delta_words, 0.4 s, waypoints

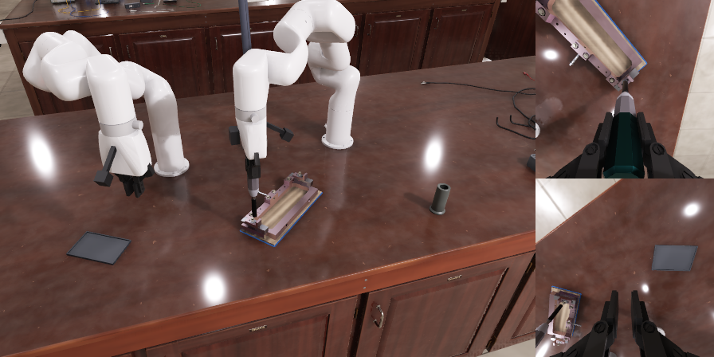R -318 569 777, 0 100 0, -97 0 24, 16. L -42 601 903, 0 100 0, 24 0 -97, 29. Camera 839, 0 58 82, 100 0 0

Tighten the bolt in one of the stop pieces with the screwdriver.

R right 0 L left 6 down 5 tipaway 0 close 29
